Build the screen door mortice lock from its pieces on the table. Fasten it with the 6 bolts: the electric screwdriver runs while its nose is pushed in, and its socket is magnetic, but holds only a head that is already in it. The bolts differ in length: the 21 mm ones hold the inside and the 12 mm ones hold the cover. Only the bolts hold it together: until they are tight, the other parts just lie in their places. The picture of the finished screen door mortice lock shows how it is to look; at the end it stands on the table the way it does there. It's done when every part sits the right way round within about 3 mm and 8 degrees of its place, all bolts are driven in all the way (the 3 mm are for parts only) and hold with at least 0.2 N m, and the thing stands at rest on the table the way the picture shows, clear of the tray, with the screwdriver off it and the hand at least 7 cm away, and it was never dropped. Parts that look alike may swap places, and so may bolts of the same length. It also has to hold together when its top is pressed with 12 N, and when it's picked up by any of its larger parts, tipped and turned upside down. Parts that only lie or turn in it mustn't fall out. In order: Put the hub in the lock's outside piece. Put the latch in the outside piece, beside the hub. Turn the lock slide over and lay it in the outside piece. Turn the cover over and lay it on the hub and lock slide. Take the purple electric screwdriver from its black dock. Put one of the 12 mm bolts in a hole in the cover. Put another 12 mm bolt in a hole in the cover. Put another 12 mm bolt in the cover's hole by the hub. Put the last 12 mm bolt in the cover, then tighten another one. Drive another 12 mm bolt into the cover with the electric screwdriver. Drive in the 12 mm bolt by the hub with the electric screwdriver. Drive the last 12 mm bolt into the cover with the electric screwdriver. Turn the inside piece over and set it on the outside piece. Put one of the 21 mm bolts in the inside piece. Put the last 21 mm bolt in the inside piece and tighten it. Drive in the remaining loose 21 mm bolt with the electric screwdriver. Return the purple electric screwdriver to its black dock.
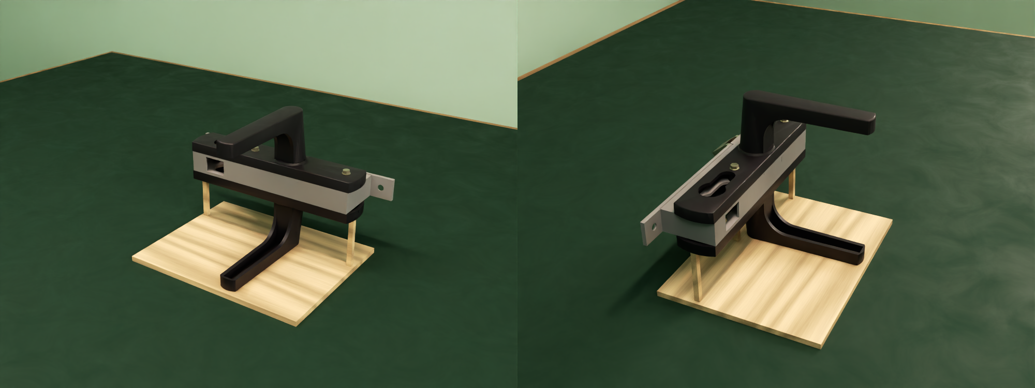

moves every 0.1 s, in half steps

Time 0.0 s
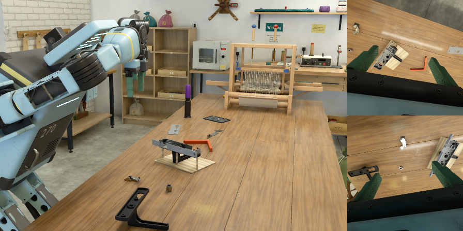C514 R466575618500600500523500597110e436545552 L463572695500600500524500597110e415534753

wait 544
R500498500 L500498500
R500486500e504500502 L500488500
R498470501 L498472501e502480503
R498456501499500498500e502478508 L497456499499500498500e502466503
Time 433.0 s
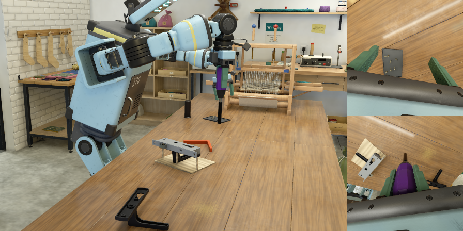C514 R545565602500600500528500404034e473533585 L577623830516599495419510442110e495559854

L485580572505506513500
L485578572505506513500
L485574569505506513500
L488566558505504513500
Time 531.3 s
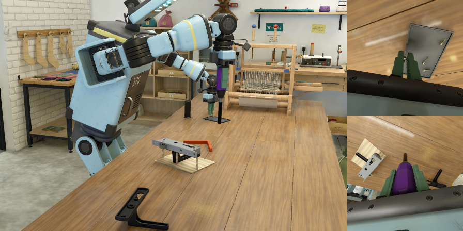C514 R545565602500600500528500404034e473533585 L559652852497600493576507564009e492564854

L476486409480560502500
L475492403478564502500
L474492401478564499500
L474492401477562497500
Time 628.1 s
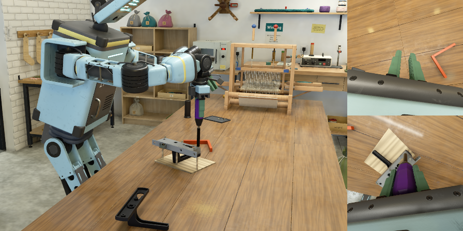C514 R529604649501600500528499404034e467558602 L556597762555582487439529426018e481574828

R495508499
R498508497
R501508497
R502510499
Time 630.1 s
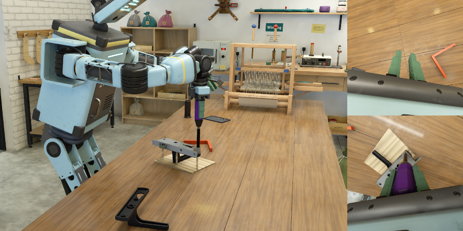C514 R529605649502600500528500404034e467558602 L556597762555582487439529426018e481574828

hold
hold
hold
hold
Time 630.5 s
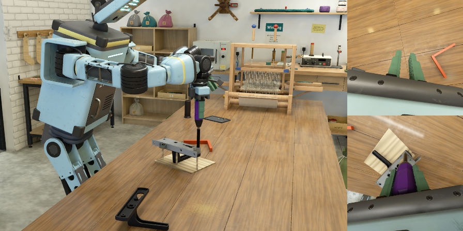C514 R529605649502600500529500404034e467558602 L556597762555582487439529426018e481574828

hold
Re499520503
hold
hold
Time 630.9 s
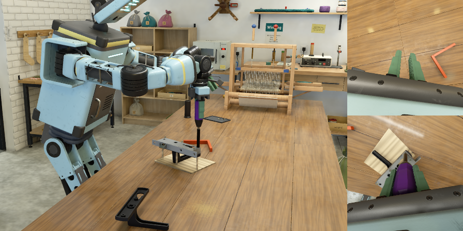C514 R529605649502600500528500404034e467560602 L556597762555582487439529426018e481574828

hold
hold
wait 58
R500504500
R500500500
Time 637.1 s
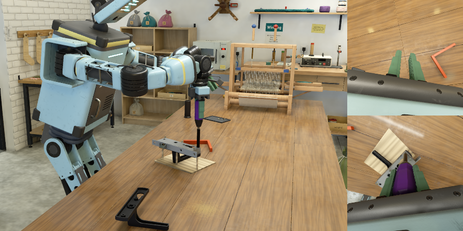C514 R529605649502600500528500404034e467560602 L556597762555582487439529426018e481574828

R500494500
R497486502
R486478511
R473472521
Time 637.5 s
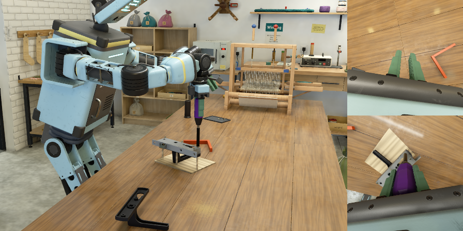C514 R528602650502600500528500404034e467559602 L556597762555582487439529426018e481574828

R459480534
R452488545
R449496547
R451502543
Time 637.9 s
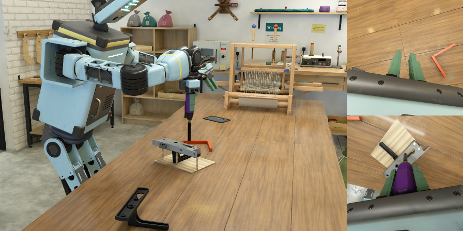C514 R518600658502600500528499404034e467559602 L556597762555582487439529426018e481574828

R464502533e501498502
R477500521
R490498511e499484498
R494498506
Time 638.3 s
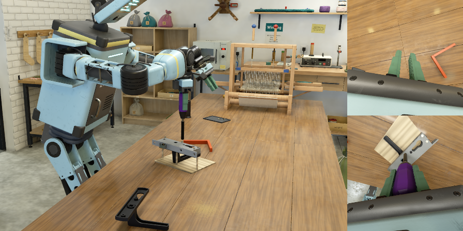C514 R512600663501600500528500404034e467558602 L556597762555582487439529426018e481574828

hold
hold
hold
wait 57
R500500500
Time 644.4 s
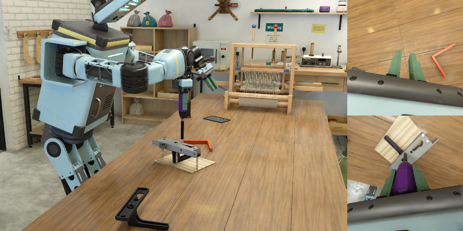C514 R512600664501600500528500404034e467558602 L556597762555582487439529426018e481574828

hold
R500502500
R500504500
R499504498
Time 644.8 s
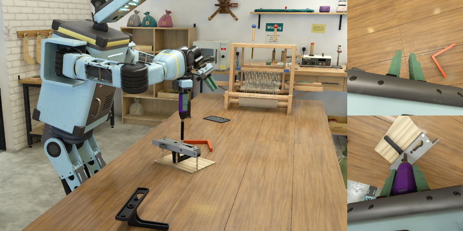C514 R512601664501600500528500404034e467558602 L556597762555582487439529426018e481574828

R499502498
R500502500
hold
hold
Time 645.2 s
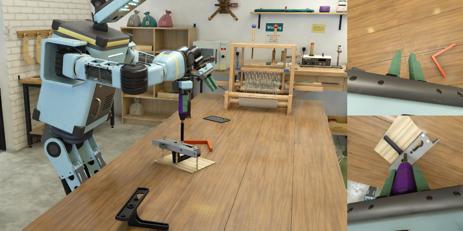C514 R512602663501600500528500404034e467559602 L556597762555582487439529426018e481574828

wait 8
R498500501
R498504501
R500508500
R500508500
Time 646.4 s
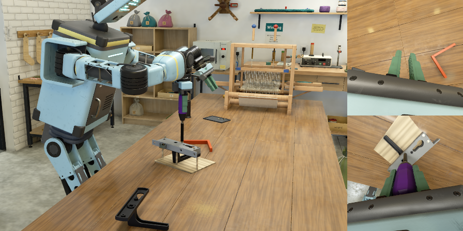C514 R512602664501600500528500404034e467559602 L556597762555582487439529426018e481574828

R500508500
R500508500
R500508500
hold
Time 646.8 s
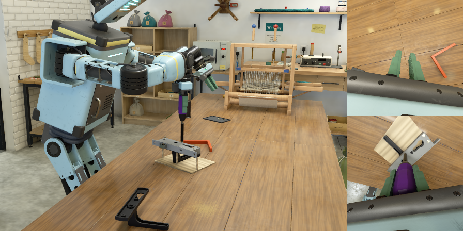C514 R512603664501600500527500404034e467559602 L556597762555582487439529426018e481574828

R498508501
R497506499
hold
R498506497
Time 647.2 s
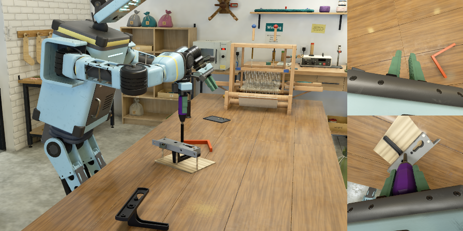C514 R512604664502600500527500404034e467559601 L556597762555582487439529426018e481574828

R501508497
R501508497
R502508499
R503508501
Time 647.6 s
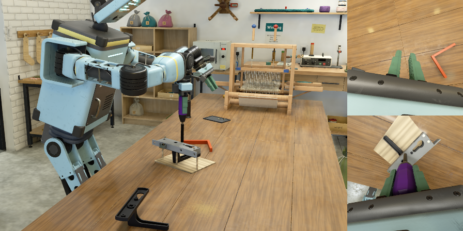C514 R512604663501600501528500404034e466560601 L556597762555582487439529426018e481574828

hold
R499508503
hold
R498508504
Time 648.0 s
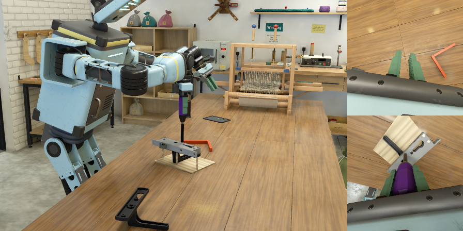C514 R512604664501600500527499404034e467560602 L556597762555582487439529426018e481574828

R497508502502500499500
R495508499
hold
R502508499
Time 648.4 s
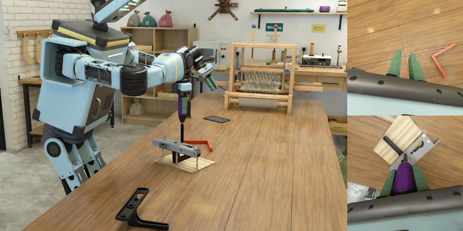C514 R512604664502600500527500404034e466560601 L556597762555582487439529426018e481574828

hold
hold
R500508500
hold
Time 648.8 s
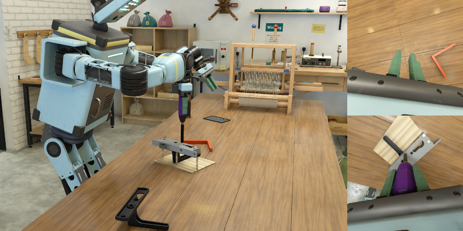C514 R512604664502600500528500404034e466560602 L556597762555582487439529426018e481574828

hold
R500508500
hold
R500510500
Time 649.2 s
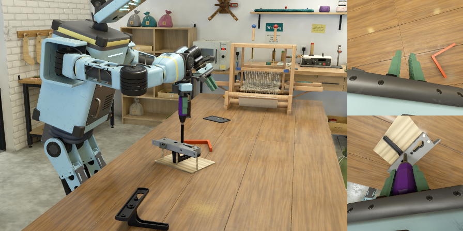C514 R512604663501600500528500404034e466560602 L556597762555582487439529426018e481574828

hold
R500508500
hold
hold
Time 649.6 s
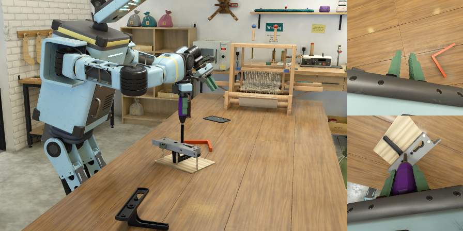C514 R512605663501600500528500404034e466560602 L556597762555582487439529426018e481574828

R500508500
hold
hold
R500508500
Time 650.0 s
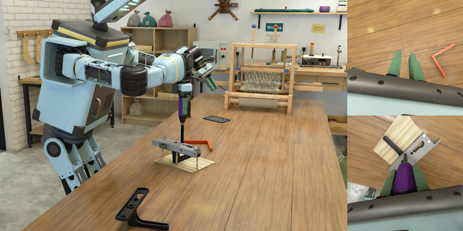C514 R512605663501600500528500404034e466560602 L556597762555582487439529426018e481574828

hold
R500510500
hold
hold
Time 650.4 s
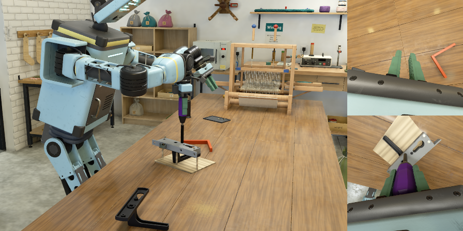C514 R512605663501600500528500404034e466560602 L556597762555582487439529426018e481574828

hold
hold
Re499532505
hold
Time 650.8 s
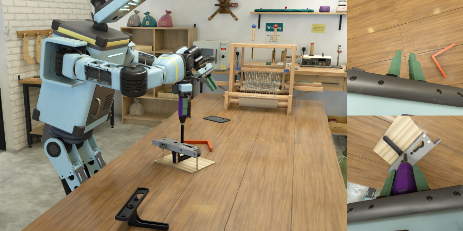C514 R512605664502600500528500404034e466562602 L556597762555582487439529426018e481574828

hold
hold
hold
hold
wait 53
